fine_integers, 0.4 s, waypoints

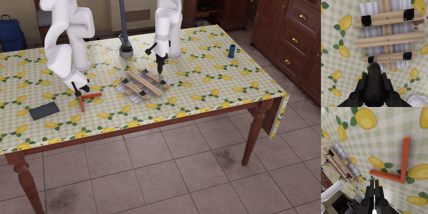R 466 -343 871, -17 52 -84, -18 -85 -49, 2. L 427 113 952, 2 -3 -100, -95 -31 -1, 31. Camera 1942 -414 1961, -72 25 -65, 31 95 3
46590,-34334,87050,-25829,1735,2867,188,42709,11277,95234,25288,-18355,549,3085

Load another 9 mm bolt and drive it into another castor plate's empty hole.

46230,-31045,87538,-24989,5591,4205,0,42601,11335,94689,25281,-18318,586,0
